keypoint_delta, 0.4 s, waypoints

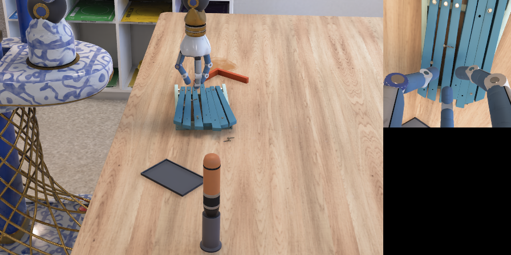R 10 790 1721, -1 100 0, 94 1 -35, 28, tips 0 -22 147, 19 11 147, -19 11 147. Base. Camera 903, 0 48 88, 100 0 0

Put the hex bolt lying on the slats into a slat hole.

R497495522507500503495499497t500500500i500500500m500500500 B500500500
